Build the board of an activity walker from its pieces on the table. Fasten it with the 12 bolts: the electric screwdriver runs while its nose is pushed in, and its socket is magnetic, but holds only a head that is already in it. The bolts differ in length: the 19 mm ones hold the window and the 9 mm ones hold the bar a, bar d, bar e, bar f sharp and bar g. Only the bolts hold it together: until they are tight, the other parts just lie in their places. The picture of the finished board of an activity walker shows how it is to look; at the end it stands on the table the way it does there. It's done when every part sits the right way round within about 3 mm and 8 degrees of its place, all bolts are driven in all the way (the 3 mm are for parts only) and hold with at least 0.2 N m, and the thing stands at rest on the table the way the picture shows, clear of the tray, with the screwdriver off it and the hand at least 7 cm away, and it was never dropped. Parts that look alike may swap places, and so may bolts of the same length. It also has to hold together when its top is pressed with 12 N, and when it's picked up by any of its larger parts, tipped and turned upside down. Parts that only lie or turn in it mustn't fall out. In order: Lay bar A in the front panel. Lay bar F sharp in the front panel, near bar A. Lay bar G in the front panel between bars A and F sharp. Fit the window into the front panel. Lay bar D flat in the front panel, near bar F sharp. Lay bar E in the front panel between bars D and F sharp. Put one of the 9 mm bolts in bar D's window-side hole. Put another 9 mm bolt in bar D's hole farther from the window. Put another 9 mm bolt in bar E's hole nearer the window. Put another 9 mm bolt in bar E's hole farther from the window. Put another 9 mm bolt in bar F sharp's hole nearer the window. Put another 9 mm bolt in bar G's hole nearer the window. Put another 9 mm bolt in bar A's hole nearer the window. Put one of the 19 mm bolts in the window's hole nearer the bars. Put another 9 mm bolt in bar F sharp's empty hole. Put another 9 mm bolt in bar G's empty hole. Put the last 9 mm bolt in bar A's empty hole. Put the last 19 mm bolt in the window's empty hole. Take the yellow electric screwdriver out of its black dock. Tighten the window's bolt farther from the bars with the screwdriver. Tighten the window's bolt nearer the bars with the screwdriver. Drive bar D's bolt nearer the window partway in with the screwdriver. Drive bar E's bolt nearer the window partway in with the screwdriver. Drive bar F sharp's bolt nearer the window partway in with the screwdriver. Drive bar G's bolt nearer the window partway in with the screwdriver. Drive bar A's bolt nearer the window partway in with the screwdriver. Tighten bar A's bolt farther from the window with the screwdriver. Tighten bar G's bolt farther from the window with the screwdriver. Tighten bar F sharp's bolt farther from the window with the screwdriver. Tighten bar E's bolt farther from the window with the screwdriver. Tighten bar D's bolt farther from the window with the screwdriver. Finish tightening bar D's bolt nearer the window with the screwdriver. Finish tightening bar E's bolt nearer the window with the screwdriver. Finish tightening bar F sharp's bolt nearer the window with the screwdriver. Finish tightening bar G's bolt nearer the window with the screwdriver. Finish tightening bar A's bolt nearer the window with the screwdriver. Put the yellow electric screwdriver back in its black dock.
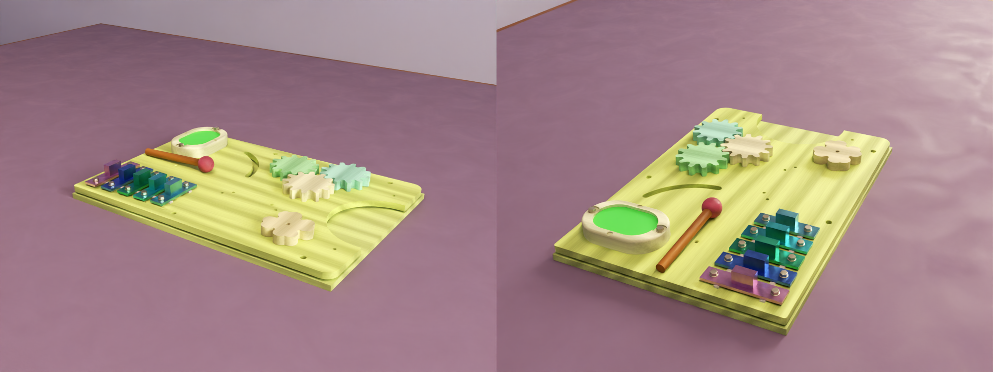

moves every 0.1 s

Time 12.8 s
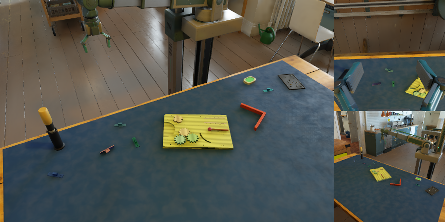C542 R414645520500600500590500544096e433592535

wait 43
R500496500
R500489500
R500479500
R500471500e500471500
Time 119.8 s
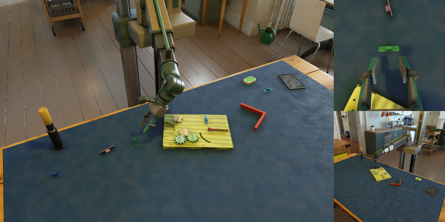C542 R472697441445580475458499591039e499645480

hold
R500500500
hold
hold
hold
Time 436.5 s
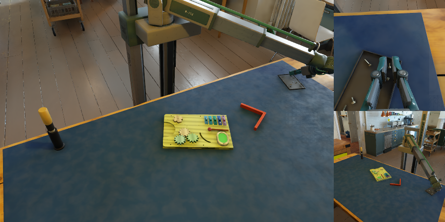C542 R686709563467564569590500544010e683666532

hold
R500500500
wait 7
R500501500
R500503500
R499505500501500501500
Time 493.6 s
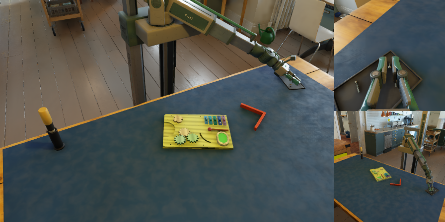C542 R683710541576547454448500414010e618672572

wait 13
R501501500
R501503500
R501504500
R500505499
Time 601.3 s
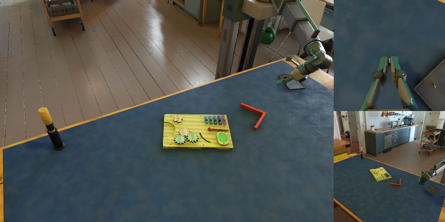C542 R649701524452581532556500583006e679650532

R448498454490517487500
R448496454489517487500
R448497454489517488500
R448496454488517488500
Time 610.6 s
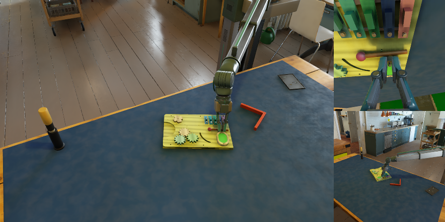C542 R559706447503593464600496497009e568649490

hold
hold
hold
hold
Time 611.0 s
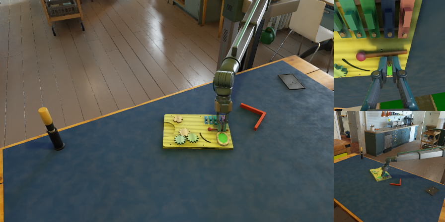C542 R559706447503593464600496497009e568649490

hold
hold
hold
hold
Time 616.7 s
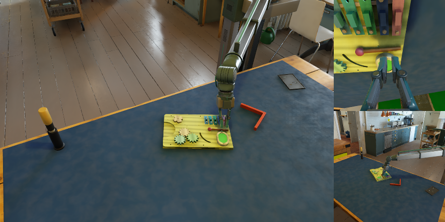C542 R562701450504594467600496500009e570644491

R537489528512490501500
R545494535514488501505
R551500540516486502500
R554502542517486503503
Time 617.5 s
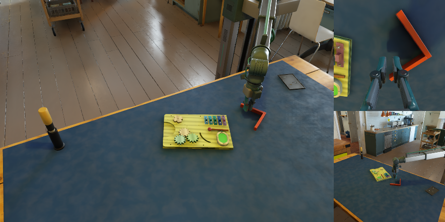C542 R596700476502600504595497530012e601639497

R552502544517485507500
R552502544517486507504
R553502544516486508500
R554502543516486508500
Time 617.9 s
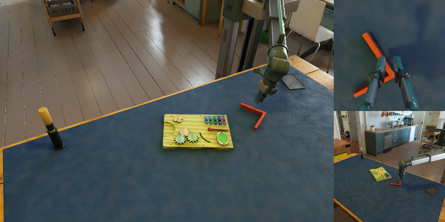C542 R614700491491597522589498545016e622641502

R554502542515485509500
R553502541515485509500
R553502542514485510500
R553502542514486511503
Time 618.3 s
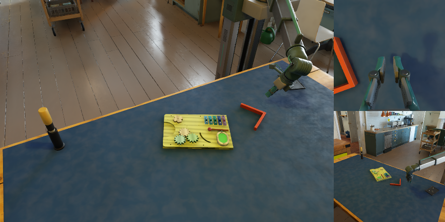C542 R633701505475590535580499560016e646644509

R554503543514486512500
R553503543513486512504
R553502543513486513500
R553501542512486513500
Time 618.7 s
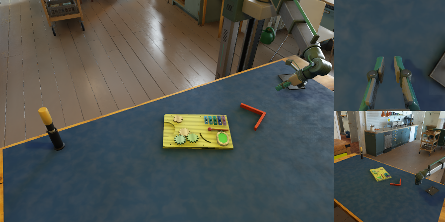C542 R651702520456579543569499573020e672650519

R554502541511486514500
R553502540510486514500
R551503539510486513505
R547505536509488512500
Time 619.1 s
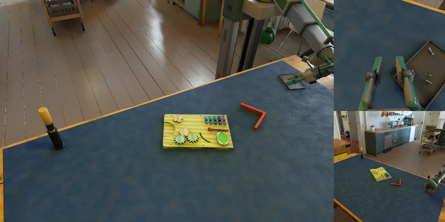C542 R669703533437565542556500583024e697657531

R539509530507490510496
R529512522505493508500
R518514514503496505500
R509514507501498503500
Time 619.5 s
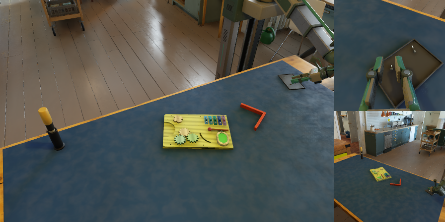C542 R678707540428557540548500588022e712665540

R504511503
R501508501
hold
hold
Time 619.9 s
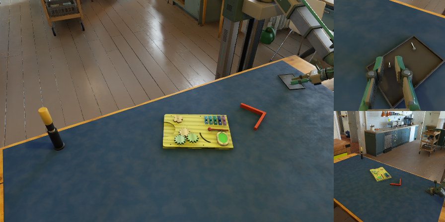C542 R679709541427556540548500588022e714668541

hold
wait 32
R500500500501500500490
R499501500501499500500
R498502501
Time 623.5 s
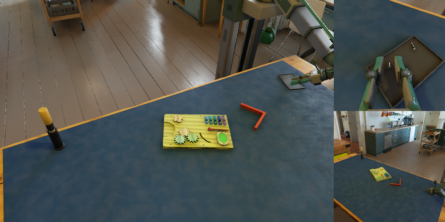C542 R679709541427556540548500588016e713669541

hold
R499501501500499500500
R499500500
hold
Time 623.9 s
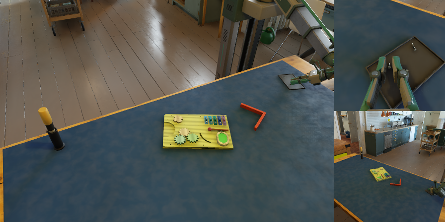C542 R678710541427556539547499588012e713669541

hold
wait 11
R500502500
R500503500501500499500
R500504500
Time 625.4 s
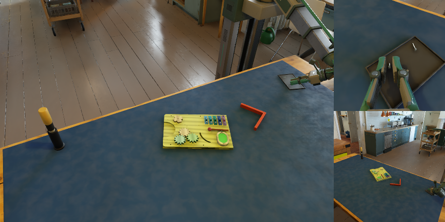C542 R678710541427556539547499588012e713669541

R499504500
R499504500501500499500
R499505500
R500505500
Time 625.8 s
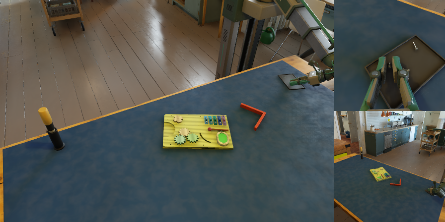C542 R678712541428556540547497588012e712670541

R500504500500500500495
hold
R500502500
hold
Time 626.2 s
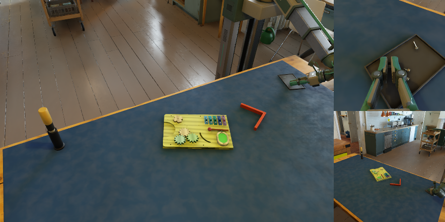C542 R678712541427556540547498588006e712671541

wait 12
R501500500
R501496500
R498490499500501498500
R494483497499502498500
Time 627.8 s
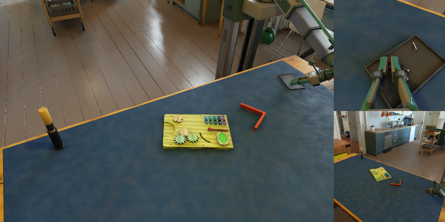C542 R678710541428557540547497588006e712670541

R486480492498504496500
R477479487497506494500
R465483480495510491500
R454489474493512489500
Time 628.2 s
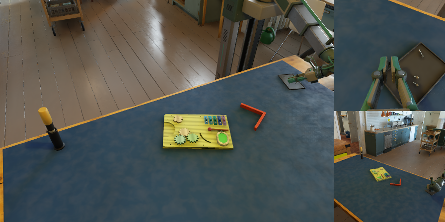C542 R669704536436564543554497584006e703661536

R447495471491514488500
R443498469489515487500
R442498470488516487500
R442497469488516488500
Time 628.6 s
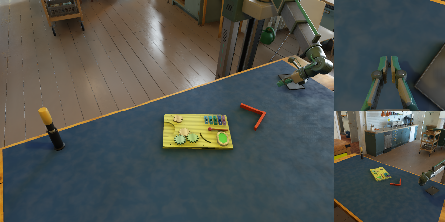C542 R650703526455578544568498573006e678653526

R441497469488515489500
R441498468487515489500
R440498468486515489500
R440498468486516490500
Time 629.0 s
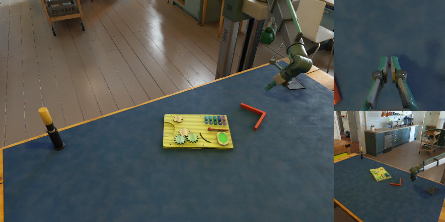C542 R630702515474589538580498560006e651647519

R441497467485515491500
R442497466485515492500
R442498466484515492500
R441498467484516492500
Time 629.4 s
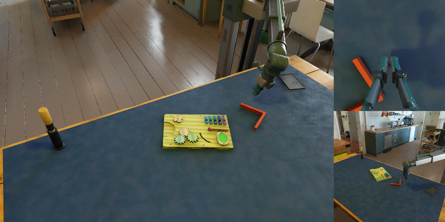C542 R610701504489596525589499545006e626643514

R441498467484516493500
R441498468484516494500
R441498468484515495500
R440497468483515496500
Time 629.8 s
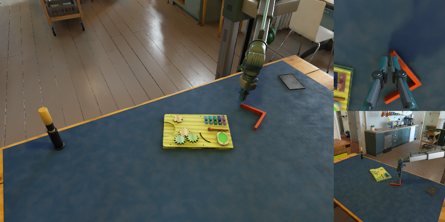C542 R590700493499600508596498527006e602640512

R439497468483515497500
R440497467482515497500
R442498468483515498500
R444499469484514499500
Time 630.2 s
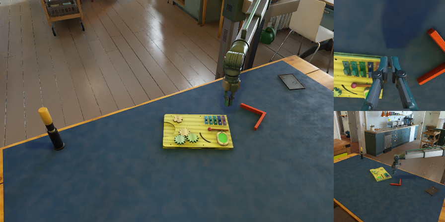C542 R572700483502599490599499512006e582639512

R451501474486513500500
R460505478488510500500
R473509485491507500500
R483512490495504500500
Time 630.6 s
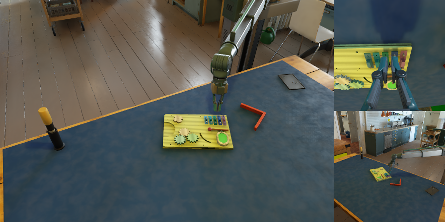C542 R556701475500597475600499499006e569642511

R492512495
R497510498
R499507499
hold
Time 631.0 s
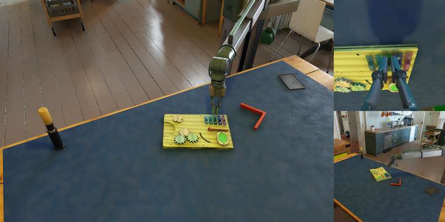C542 R555705474500596474600499498006e567645511

R500501500
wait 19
R500501500
R500502500
R499504500
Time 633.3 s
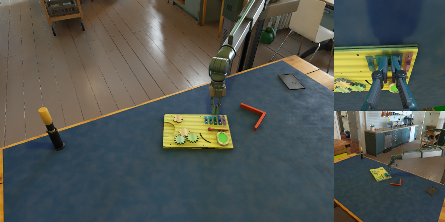C542 R555705474500596474600499498006e567646511

R499505500499501500500
R499506500
hold
hold
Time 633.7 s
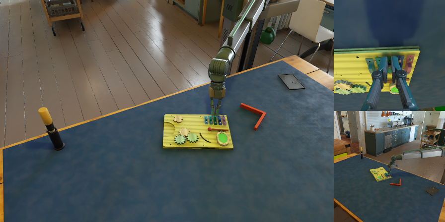C542 R555707474500596473600499497006e567647511

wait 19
R500500501
R500500501499500499500
R500501501
R500502500
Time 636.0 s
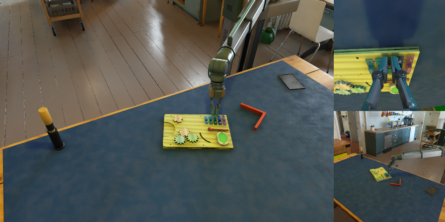C542 R555707475500596472600499497006e567648512

R501503500
R501503500
R500503500
R500503500
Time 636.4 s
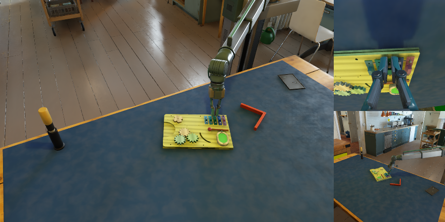C542 R555708475501596472600499497006e567649512

hold
hold
hold
hold
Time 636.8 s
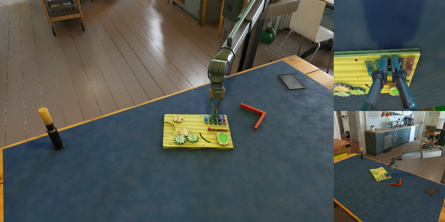C542 R555708475501596472600499497006e567649512

hold
hold
hold
hold
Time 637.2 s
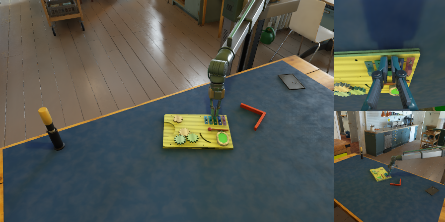C542 R555708475501596472600499497006e567649512

hold
hold
hold
R500501500500500500503
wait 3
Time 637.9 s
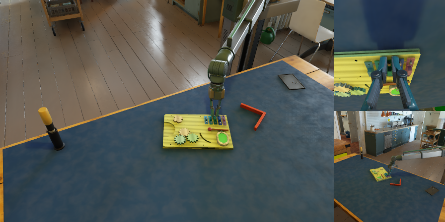C542 R555708475501596472600499497009e567649512

hold
hold
hold
hold
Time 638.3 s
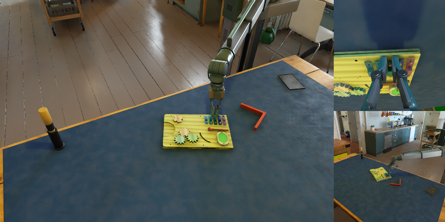C542 R555708475501596472600499497009e567649512

hold
hold
hold
hold
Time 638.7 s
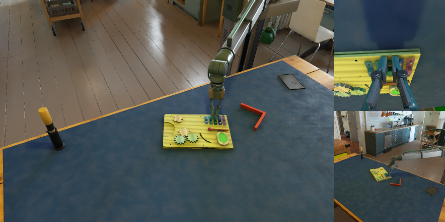C542 R555708475501596472600499497009e567649512

hold
hold
hold
hold
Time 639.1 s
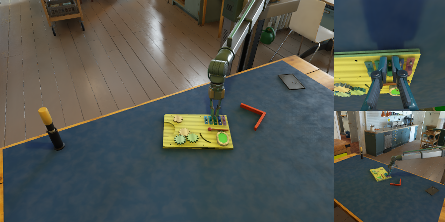C542 R555708475501596472600499497009e567649512

hold
hold
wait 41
R500498500
R500496500
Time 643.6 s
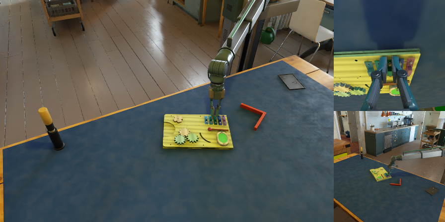C542 R555708475501596472600499497009e567649512

R501491500500499500500
R504486502501498500500
R511483506503496500500
R520482511506492500500
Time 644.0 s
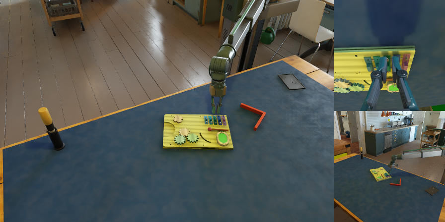C542 R557704476501596474600499500009e568645512

R532485517509487501500
R544490524513482502505
R553495529515479503500
R559498532517477503503
